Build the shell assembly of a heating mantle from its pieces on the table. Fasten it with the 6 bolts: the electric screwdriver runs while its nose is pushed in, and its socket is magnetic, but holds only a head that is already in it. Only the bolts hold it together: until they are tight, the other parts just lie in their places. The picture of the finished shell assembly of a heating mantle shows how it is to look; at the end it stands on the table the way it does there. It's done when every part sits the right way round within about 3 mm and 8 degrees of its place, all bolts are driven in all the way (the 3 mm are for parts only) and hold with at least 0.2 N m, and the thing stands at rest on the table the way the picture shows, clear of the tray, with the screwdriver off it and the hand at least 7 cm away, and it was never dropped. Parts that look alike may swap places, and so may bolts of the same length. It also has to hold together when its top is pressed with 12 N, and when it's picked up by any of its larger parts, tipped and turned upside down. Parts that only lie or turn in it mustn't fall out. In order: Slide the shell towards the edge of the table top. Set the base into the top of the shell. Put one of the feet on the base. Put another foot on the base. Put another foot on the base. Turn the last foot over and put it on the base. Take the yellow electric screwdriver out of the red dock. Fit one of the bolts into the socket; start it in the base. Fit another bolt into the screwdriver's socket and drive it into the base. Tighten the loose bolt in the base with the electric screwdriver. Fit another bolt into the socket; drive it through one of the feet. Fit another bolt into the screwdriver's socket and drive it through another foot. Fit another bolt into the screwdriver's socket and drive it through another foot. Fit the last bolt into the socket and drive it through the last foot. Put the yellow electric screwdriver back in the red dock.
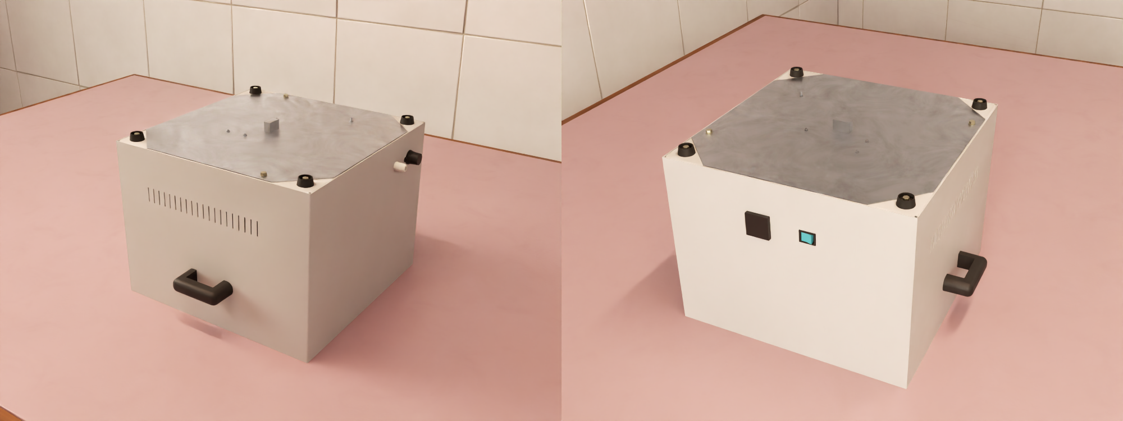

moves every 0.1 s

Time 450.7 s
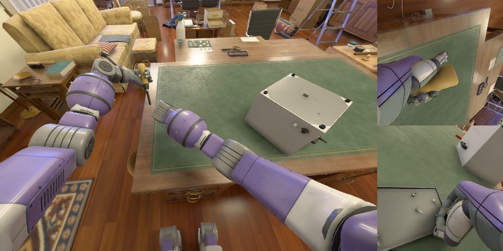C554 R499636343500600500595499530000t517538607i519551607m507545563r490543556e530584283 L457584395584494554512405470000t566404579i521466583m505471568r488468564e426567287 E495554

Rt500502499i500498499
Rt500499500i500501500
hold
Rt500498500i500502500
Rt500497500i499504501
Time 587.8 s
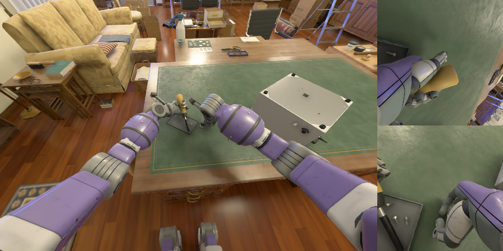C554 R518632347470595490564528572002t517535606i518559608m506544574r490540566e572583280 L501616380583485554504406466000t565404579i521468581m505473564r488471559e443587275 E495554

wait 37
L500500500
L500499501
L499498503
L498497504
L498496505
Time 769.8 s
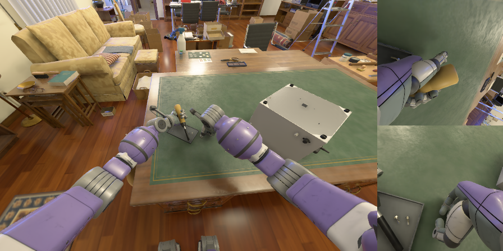C550 R519634345469594490564529572002t518535607i518559608m507543574r490540566e569589276 L498618379577483562508407464000t565404579i521468580m505473564r489472556e440589271 E495550

hold
hold
hold
hold
hold
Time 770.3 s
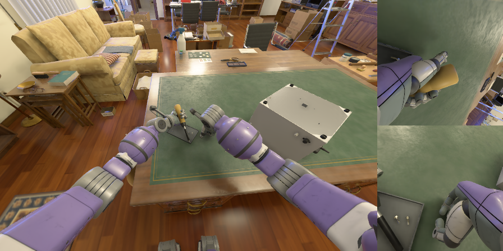C550 R519634345469594490564529572002t518535607i518559608m507543574r490540566e569589276 L498618379577483562508407464000t565404579i521468580m505473564r489472556e440589271 E495550

hold
hold
hold
hold
hold
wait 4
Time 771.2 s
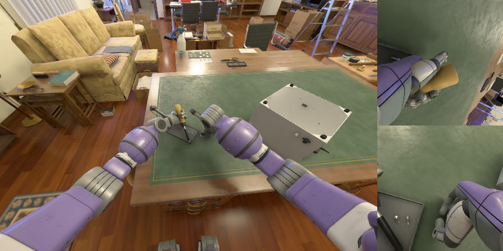C550 R519634345469594490564529572002t518535607i518559608m507543574r490540566e569589276 L498618379577483562508407464000t565404579i521468580m505473564r489472556e440589271 E495550

hold
hold
hold
hold
hold
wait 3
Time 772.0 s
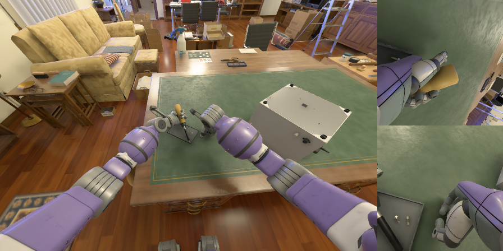C550 R519634345469594490564529572002t518535607i518559608m507543574r490540566e569589276 L498618379577483562508407464000t565404579i521468580m505473564r489472556e440589271 E495550

hold
hold
hold
hold
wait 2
L501501500499499501500
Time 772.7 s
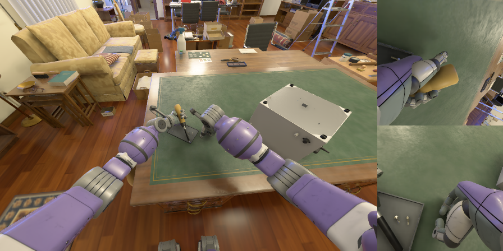C550 R519634345469594490564529572002t518535607i518559608m507543574r490540566e569589276 L498618379577483562509407464000t565404579i521468580m505473564r489472556e440589271 E495550

L500503502497497504500
L500502503497496507500
L501501501498497506500r500498496
L502500500499498503500
L500503501497497505500
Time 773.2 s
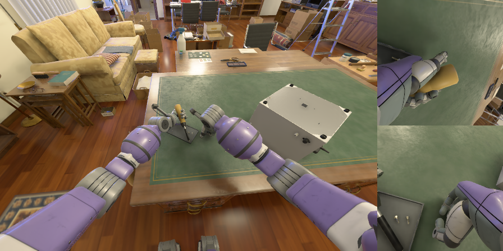C550 R519634345469594490564529572002t518535607i518559608m507543574r490540566e569589276 L498619380576491565517407467000t565404579i521468580m505473563r489472555e442590271 E495550

L498504502496495507500
L499501500498496506500
L500500499499498503500
L500501500498497505500
L499504502496496507500
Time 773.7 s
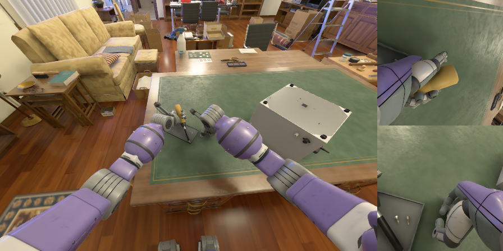C550 R519634345469594490564529572002t518535607i518559608m507543574r490540566e569589276 L497621380572502569529408472000t565404579i521468580m505473563r489472555e445590270 E495550

L501502501497497506500
L502500499
hold
hold
L501500499
hold
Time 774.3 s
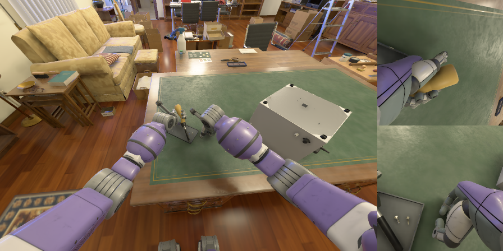C550 R519634345469594490564529572002t518535607i518559608m507543574r490540566e569589276 L497621380572506570533409474000t565404579i521468580m505473563r489472555e446590271 E495550

hold
hold
hold
hold
hold
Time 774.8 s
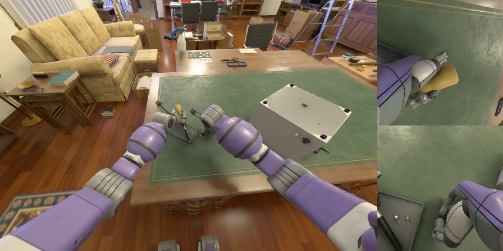C550 R519634345469594490564529572002t518535607i518559608m507543574r490540566e569589276 L497621380571506570533409474000t565404579i521468580m505473563r489472555e446590271 E495550

hold
hold
hold
hold
hold
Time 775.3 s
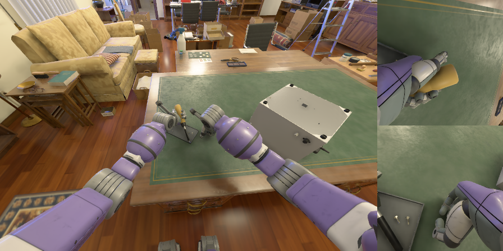C550 R519634345469594490564529572002t518535607i518559608m507543574r490540566e569589276 L497621380572506570533409474000t565404579i521468580m505473563r489472555e446590271 E495550

hold
hold
hold
hold
hold
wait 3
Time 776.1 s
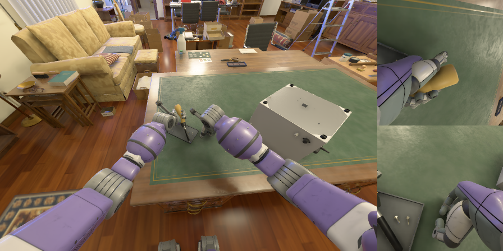C550 R519634345469594490564529572002t518535607i518559608m507543574r490540566e569589276 L497621380572506570533409474000t565404579i521468580m505473563r489472555e446590271 E495550

hold
hold
hold
hold
hold
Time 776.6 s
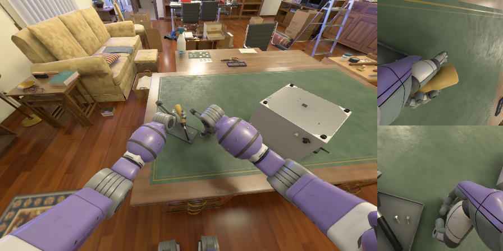C550 R519634345469594490564529572002t518535607i518559608m507543574r490540566e569589276 L497621380572506570533409474000t565404579i521468580m505473563r489472555e446590271 E495550

hold
hold
hold
hold
hold
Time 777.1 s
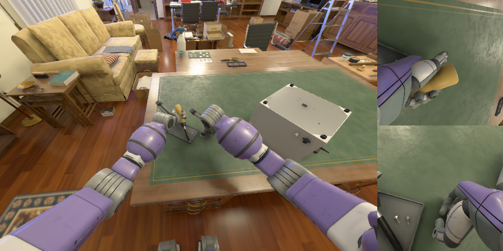C550 R519634345469594490564529572002t518535607i518559608m507543574r490540566e569589276 L497621380572506570533409474000t565404579i521468580m505473563r489472555e446590271 E495550

hold
hold
hold
hold
hold
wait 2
